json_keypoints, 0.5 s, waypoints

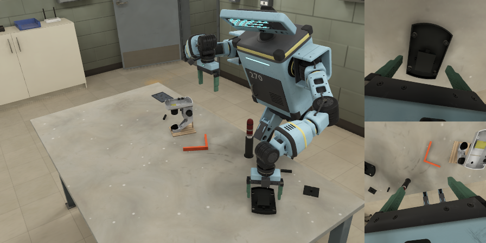R 481 3 360, 0 0 -100, 0 -100 0, 110. L 566 476 48, 0 0 -100, -74 68 0, 110. Base. Camera 1374 1207 983, -46 -75 -48, -83 55 -6
{"right": {"points": [480.6, 2.7, 480.0, 480.6, 67.8, 360.1, 480.9, -62.2, 360.0]}, "left": {"points": [565.8, 476.7, 167.9, 517.8, 520.1, 47.7, 613.6, 432.2, 48.0]}, "base": [0.0, 0.0, 0.000]}

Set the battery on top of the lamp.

{"right": {"points": [480.7, 2.8, 480.0, 480.7, 67.9, 360.0, 481.0, -62.1, 359.9]}, "left": {"points": [567.7, 479.4, 136.6, 519.8, 522.8, 16.4, 615.5, 434.7, 16.9]}, "base": [0.1, -0.1, 0.000]}
